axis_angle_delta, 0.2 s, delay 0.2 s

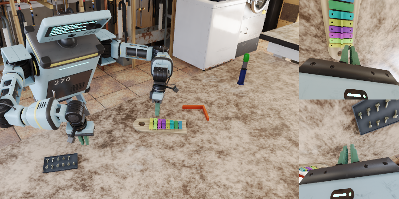R 553 -147 82, -16 19 -97, -60 -80 -6, 10. L 587 250 102, 12 -15 -98, 64 -74 19, 7. Base. Camera 1482 -536 915, -66 54 -53, 62 78 3

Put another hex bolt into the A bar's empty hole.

right position: -1.1 -6.0 -2.4; rotation: -0.67 -0.62 0.42 12.2; gripper: 1.0
left position: 1.6 7.5 -2.6; rotation: 0.58 0.58 0.57 11.0; gripper: 0.0
base: 0.0 0.0 0.0
